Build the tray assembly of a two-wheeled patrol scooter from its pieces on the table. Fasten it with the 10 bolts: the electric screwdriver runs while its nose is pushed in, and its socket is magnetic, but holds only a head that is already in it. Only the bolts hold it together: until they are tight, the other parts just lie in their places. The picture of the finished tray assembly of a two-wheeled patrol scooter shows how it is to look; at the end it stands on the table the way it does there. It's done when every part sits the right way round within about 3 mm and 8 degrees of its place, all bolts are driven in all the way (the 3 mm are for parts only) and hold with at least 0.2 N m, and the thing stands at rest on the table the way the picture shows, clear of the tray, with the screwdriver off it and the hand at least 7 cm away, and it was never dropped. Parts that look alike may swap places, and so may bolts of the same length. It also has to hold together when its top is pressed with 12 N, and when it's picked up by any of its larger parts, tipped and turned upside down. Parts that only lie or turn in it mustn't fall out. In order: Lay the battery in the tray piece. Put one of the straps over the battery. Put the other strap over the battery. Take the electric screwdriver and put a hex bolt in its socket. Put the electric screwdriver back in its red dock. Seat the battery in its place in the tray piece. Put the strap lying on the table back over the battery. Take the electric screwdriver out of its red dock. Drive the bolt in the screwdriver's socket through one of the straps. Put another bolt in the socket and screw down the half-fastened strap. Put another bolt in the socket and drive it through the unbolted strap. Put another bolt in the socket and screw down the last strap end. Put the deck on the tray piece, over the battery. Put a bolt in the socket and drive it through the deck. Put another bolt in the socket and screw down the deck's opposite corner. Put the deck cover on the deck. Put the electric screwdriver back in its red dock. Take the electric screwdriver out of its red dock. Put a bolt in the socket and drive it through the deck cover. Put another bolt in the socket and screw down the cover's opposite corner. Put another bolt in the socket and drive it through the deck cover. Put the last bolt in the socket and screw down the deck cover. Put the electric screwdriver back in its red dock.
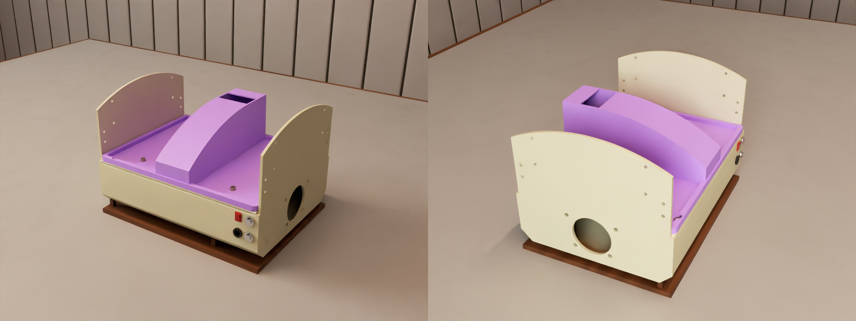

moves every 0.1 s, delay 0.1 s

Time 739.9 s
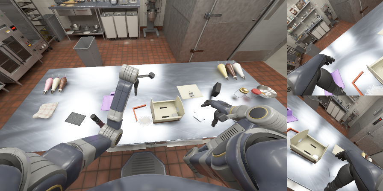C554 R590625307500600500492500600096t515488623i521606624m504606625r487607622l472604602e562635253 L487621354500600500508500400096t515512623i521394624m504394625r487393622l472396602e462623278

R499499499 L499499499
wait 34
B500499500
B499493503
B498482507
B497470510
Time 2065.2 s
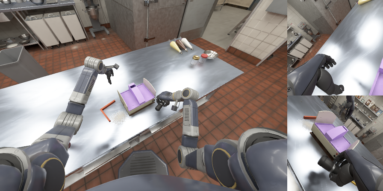C554 R534654341494600504420493560030t515527624i521571625m504572625r487571621l472569609e554636256 L439629380500600500508500400069t515496624i521411625m504411625r488410621l472409609e417609286

R501481499
R500474499
R499468500
R497463500499501501500
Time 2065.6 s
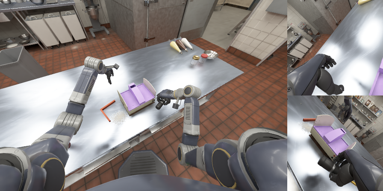C554 R534645341494600504420493560030t516527624i521571625m504572625r487571621l472569609e555635262 L439629380500600500508500400069t515496624i521411625m504411625r488410621l472409609e417609286

R496460501497502502500
R497457501495504503500r501498500
R496455502494505505500
R495454503494505506500
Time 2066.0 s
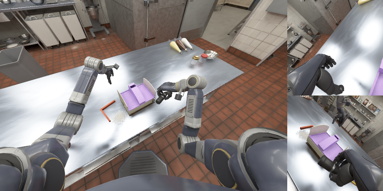C554 R532627342490600499423493564030t515527624i521571625m504572625r487571622l472569609e556630275 L439629380500600500508500400069t515496624i521411625m504411625r488410621l472409609e417609286

R494452504493506506500
R494451505492507507500e507476539
R493454506492508508500e512476534
R491461508490510511500
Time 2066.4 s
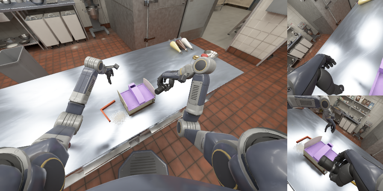C554 R529606344479597489431493572030t515527624i521571625m504572625r488571622l472569609e559620292 L439629380500600500508500400069t515496624i521411625m504411625r488410621l472409609e417609286

R488469508488512514500e503484518
R487477508488513516500e508491508
R488484508489514516500e510499500
R488491507490514517500e509505494
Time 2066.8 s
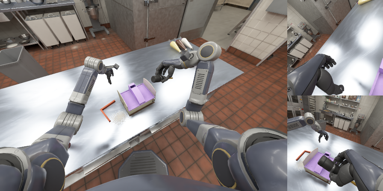C554 R523594347456587478447494584030t515527624i521571625m504572625r488571622l472569609e561616296 L439629380500600500508500400069t515496624i521411625m504411625r488410621l472409609e417609286

R488495507491514518500e504510488
R487497507492513518500r500497499
R486498506493513518500
R486499506494513519500t503527490
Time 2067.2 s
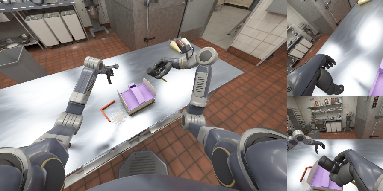C554 R516591351430569479467495594030t515527624i521571625m504572625r488571622l472569609e560621290 L439629380500600500508500400069t515496624i521411625m504411625r488410621l472409609e417609286

R487499506495513519500r500498500
R487500506496514519500
R487500505497514520500
R486501505498513520500r500497499
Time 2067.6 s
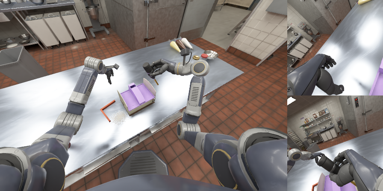C554 R509590355410543491489496599030t515527624i521571625m504572625r487571622l472569609e554629278 L439629380500600500508500400069t515496624i521411625m504411625r488410621l472409609e417609286

R485501505499513520500
R486500505500514520500
R487499504501513518500r500498500
R489499503502510514500
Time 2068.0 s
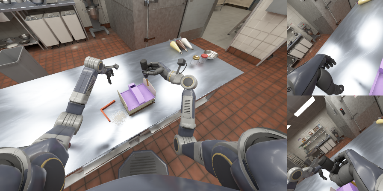C554 R502590358402514510510498599030t515527624i521571625m504572625r487570621l472569609e551634264 L439629380500600500508500400069t515496624i521411625m504411625r488410621l472409609e417609286

R492498501502506510500
R497498500501503505500r500497499
hold
hold
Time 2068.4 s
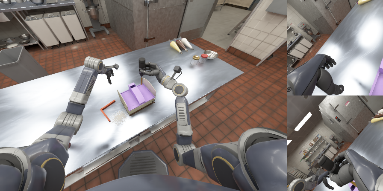C554 R499589360402502518518498598029t515527624i521571625m504572625r487570622l472569609e550635260 L439629380500600500508500400069t515496624i521411625m504411625r488410621l472409609e417609286

hold
Rr501498500
hold
hold
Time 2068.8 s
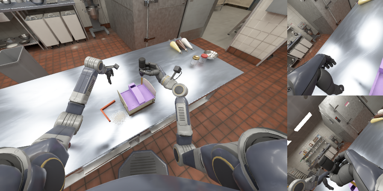C554 R499589360402502518518498598029t515527624i521571625m504572625r487571622l472569609e550635260 L439629380500600500508500400069t515496624i521411625m504411625r488410621l472409609e417609286

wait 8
Rt504527490r500497499
hold
hold
Rt503527490r500498500
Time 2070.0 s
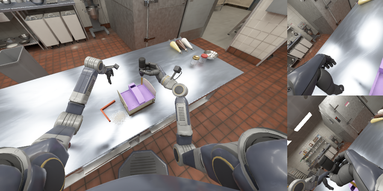C554 R499589360402502518518498598029t516527624i521571625m504571625r487570621l472569609e550635260 L439629380500600500508500400069t515496624i521411625m504411625r488410621l472409609e417609286

hold
hold
Rt502527490
hold
hold
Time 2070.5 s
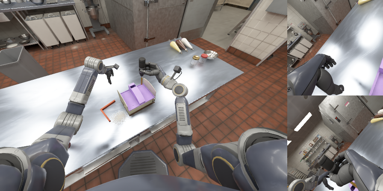C554 R499589360402502518518498598029t516527624i521571625m504571625r487570622l472569609e550635260 L439629380500600500508500400069t515496624i521411625m504411625r488410621l472409609e417609286

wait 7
Rr500497499
hold
B496505504
Rr500498500 B488514512
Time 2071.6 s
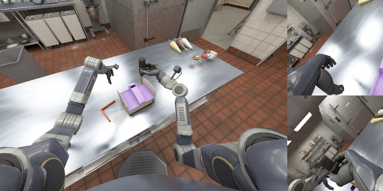C554 R499589359402502518518498598029t516527624i521571625m504571625r487570621l472569609e549635259 L439629380500600500508500400069t515496624i521411625m504411625r488410621l472409609e416609285

B479525521
B472534529
R493497494 B466540535
B463543537
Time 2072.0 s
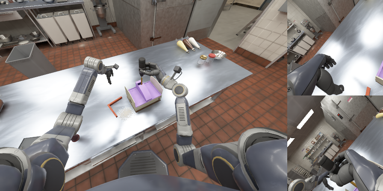C554 R499589359402502518518498598029t516527624i521571625m504571625r487570622l472569609e547635257 L439629379500600500508500400069t515496624i521411625m504411625r488410621l472409609e413609282

Rr501497499 B463543537
B466539534
B472532529
Rm500492498 B480524521
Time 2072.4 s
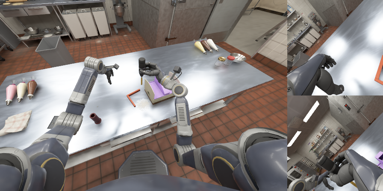C554 R499589360402502518518497598029t516527624i521571625m504571625r488570622l472569609e550635259 L440629380501600500508500400069t515496624i521411625m504411625r488410621l472409609e416609285

Rr500498500 B489514512
B495506506
B495510508
Rr500497499 B489523517
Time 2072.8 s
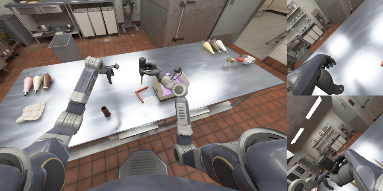C554 R500590360402502518518498598029t516527624i521571625m504572625r487570622l472569609e549635260 L440629381500600500508500400069t515496624i521411625m504411625r488410621l472409609e416609286

B482535526
B476544533
B473550537
B473551538
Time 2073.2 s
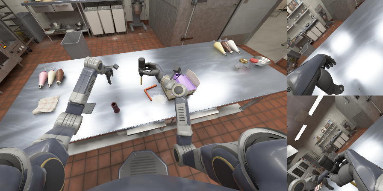C554 R498589359402502518518497598029t516527624i521571625m504571625r487570622l472569609e547635258 L439629380500600500508500400069t515496624i521411625m504411625r488410621l472409609e413609282

B475548536
B478543532
B482534526
B488523518
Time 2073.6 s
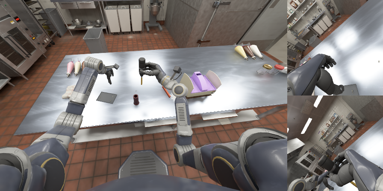C554 R499589360402502518518498598029t516527624i521571625m504571625r487570622l472569609e549635259 L440629380500600500508500400070t515496624i521411625m504411625r488410621l472409609e416609285

B494511508
Rm500492497
hold
hold
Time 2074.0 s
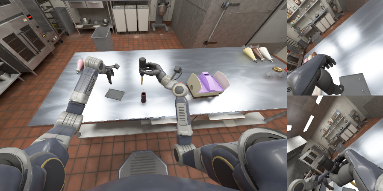C554 R500590360402502518518498598029t516527624i521571625m504571625r487570622l472569609e551635260 L440629381500600500508500400069t515496624i521411625m504411625r488410621l472409609e418609287

hold
hold
hold
hold
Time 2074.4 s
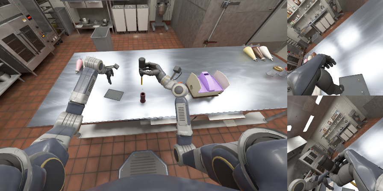C554 R499589359402502518518498598029t516527624i521571625m504571625r487570621l472569609e551635260 L440629380500600500508500400069t515496624i521411625m504411625r488410621l472409609e417609286

hold
hold
hold
hold
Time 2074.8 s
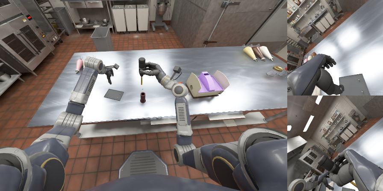C554 R499589359402502518518498598029t516527624i521571625m504571625r487570621l472569609e550635260 L439629380500600500508500400069t515496624i521411625m504411625r488410621l472409609e417609286

hold
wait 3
R500502499
R501511499
R501521499500500499500
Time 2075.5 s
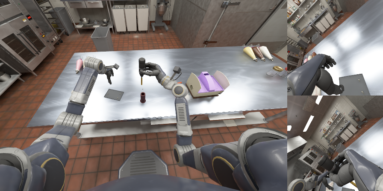C554 R499592360402502518518498598029t516527624i521571625m504571625r487570621l472569609e551635258 L439629380500600500508500400069t515496624i521411625m504411625r488410621l472409609e417609286

R500532499
R500536498500500499500
R500531498
R501521498
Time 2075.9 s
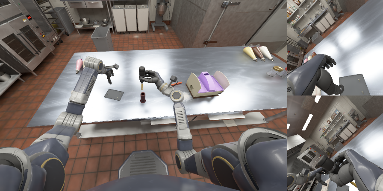C554 R499606359402504518518498598029t516527624i521571625m504571625r487570621l472569609e552636252 L439629380500600500508500400069t515496624i521411625m504411625r488410621l472409609e417609286

R501510498
hold
hold
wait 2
Rt502527491
